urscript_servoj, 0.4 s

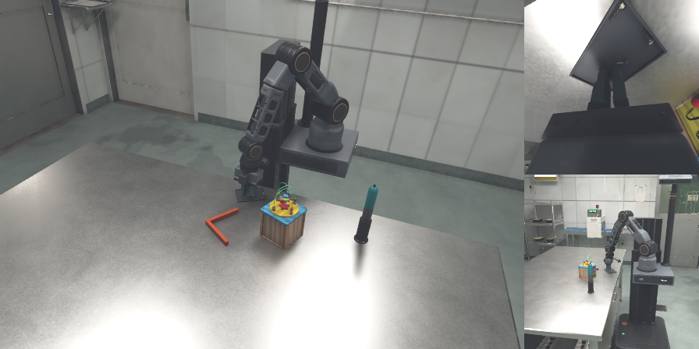R joints 123 38 119 5 19 -30, -154 -336 26, -1 -7 -100, 99 -13 0, 8. Torso joints 480. Base. Camera 270 -1441 872, -27 80 -54, 94 35 5
servoj([2.1477, 0.6583, 2.0832, 0.0948, 0.3377, -0.5309])
rq_move(233)
set_torso([0.480])
set_base([0.000, 0.000, 0.0000])

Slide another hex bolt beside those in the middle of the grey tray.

servoj([2.1530, 0.5053, 2.1707, 0.1108, 0.4106, -0.7400])
rq_move(230)
